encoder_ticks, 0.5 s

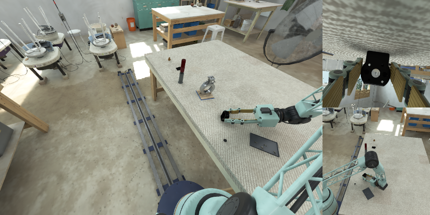R joints 39 56 111 50 78 10, 594 -130 40, 3 94 -34, -100 3 0, 61. Torso joints 10. Base. Head 12 50. Camera 55 226 675, 63 13 -77, 21 -98 0
2490,2685,3312,2615,2935,2165,61,10,0,0,2048,2185,2618

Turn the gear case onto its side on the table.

2491,2686,3312,2615,2934,2163,75,10,0,0,2048,2184,2618
